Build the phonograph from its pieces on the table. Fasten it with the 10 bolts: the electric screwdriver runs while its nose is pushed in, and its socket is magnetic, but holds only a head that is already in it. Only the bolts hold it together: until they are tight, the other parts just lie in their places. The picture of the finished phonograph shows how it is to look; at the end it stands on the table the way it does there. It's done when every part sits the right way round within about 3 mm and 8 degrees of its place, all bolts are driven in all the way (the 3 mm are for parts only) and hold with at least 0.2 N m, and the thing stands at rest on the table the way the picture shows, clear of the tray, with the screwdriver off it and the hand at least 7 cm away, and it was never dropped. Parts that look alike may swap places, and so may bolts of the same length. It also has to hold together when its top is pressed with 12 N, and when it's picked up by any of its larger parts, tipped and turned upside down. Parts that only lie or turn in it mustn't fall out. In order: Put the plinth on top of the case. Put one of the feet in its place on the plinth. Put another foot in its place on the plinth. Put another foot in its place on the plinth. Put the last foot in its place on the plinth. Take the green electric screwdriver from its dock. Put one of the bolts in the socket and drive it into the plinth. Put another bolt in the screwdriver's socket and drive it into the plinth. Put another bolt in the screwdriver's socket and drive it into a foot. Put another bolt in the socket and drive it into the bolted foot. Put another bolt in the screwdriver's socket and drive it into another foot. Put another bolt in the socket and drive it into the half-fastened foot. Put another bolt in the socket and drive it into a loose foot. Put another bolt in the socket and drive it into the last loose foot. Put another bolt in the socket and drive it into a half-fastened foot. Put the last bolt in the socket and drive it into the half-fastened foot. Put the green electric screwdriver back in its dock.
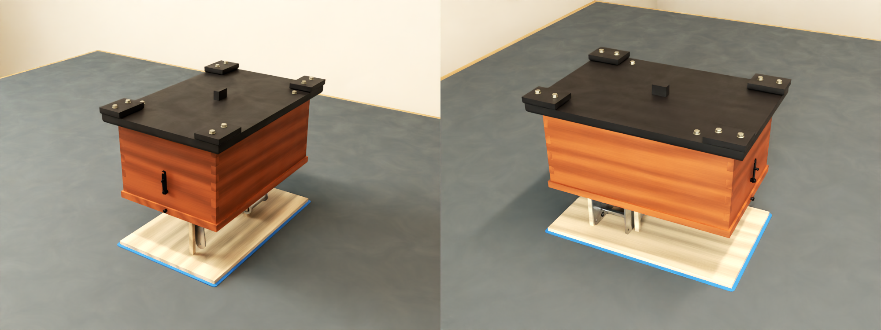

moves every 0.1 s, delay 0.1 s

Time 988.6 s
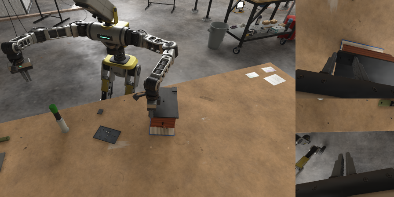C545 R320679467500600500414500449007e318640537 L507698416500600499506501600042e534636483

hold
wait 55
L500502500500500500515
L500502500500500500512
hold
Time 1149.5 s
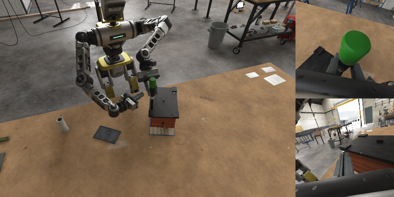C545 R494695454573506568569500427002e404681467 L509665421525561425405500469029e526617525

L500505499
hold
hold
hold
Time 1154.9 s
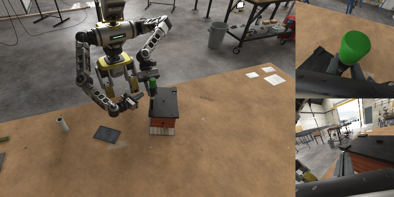C545 R494695454573506568568500427002e404681467 L509666421525561425405500469029e526617525

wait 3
L500499499
L500490499
L499480501
L497468506
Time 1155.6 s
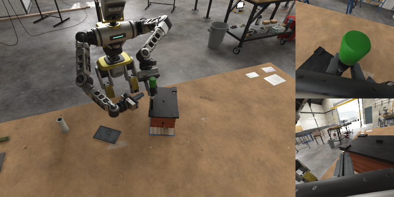C545 R494695454573506568568500427002e404681467 L509665420525561425405500469029e526616525

L492469518
L486480529
L481488538e505478521
Re498499498 L479491543
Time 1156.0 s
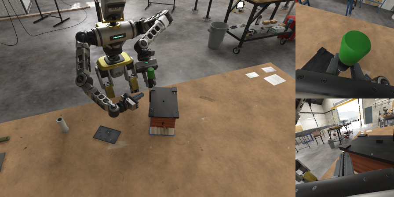C545 R494695454573506568568500427002e404681467 L506654428525561425405500469029e528609531

L480495543
L482499540
L487506529
L493511514
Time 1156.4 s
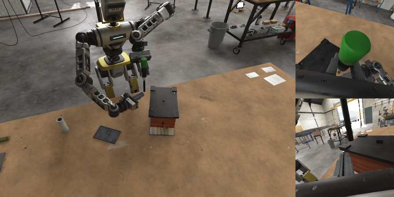C545 R494695454573506568568500427002e403680466 L497652446525561425405500469029e531601540

L498511504
L500506501
L500501500
hold
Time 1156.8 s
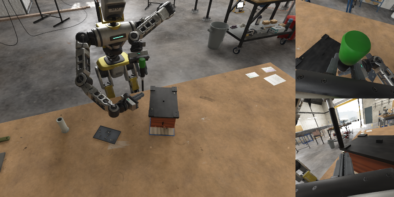C545 R494695454573506568568500427002e403680466 L496656450525561425405500469029e531601540

hold
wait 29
L499501500
L499503499
L500504499
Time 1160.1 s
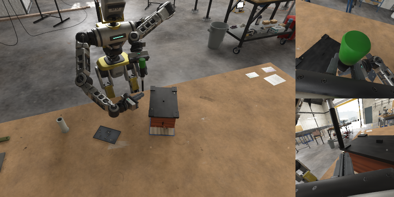C545 R494695454573506568568500427002e403680466 L495656450525561425405500469029e531602539

L500505500
L499504501
L499503501e498498499
L500503500
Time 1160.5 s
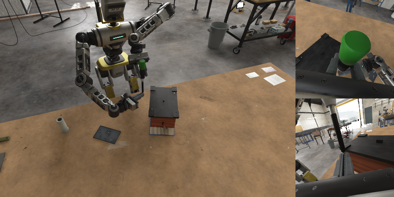C545 R494695454573506568568500427002e403680466 L495658449525561425405500469029e531602538

L500504501
L500505501
R500497500 L500505501
L500505500
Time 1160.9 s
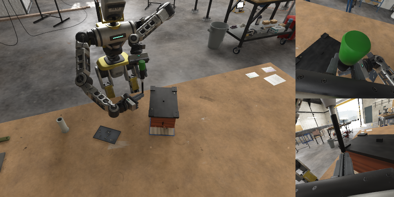C545 R494696454573507568568500427002e403680467 L495659449525561424405500469029e531602538

L500506500
L500507500
L501506501
L501506500
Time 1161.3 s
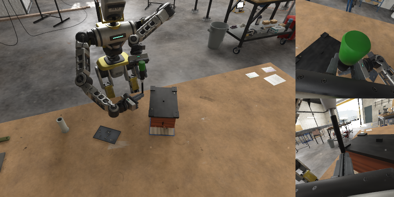C545 R494696454573507568568500427002e403680466 L495660449525561425405500469029e531603538

L500506500
L499506499
hold
L499501500
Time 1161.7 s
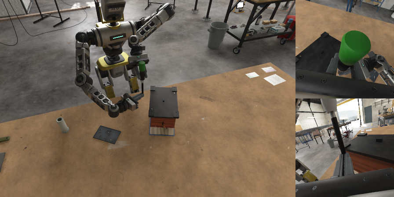C545 R494696454573507568568500427002e403680467 L495661449525561425405500469029e531603537

L500496500
L500496500
L500498500
L500499500
